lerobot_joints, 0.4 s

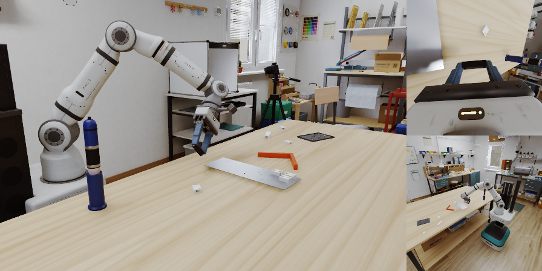R joints 49 31 96 -37 81 52, 276 -452 848, -66 -13 -74, -74 -1 67, 55. Torso joints 306. Base. Camera -544 -1025 1147, 80 54 -25, 56 -83 0
{"j1.pos": 49.3, "j2.pos": 30.6, "j3.pos": 95.6, "j4.pos": -36.7, "j5.pos": 80.6, "j6.pos": 52.2, "grip.pos": 50, "t1.pos": 305.6, "forward.pos": 0.0, "left.pos": 0.0, "turn_left.pos": 0.0}

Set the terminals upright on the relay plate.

{"j1.pos": 48.5, "j2.pos": 39.3, "j3.pos": 80.1, "j4.pos": -32.8, "j5.pos": 90.4, "j6.pos": 16.4, "grip.pos": 44, "t1.pos": 305.6, "forward.pos": -0.1, "left.pos": 0.0, "turn_left.pos": 0.0}
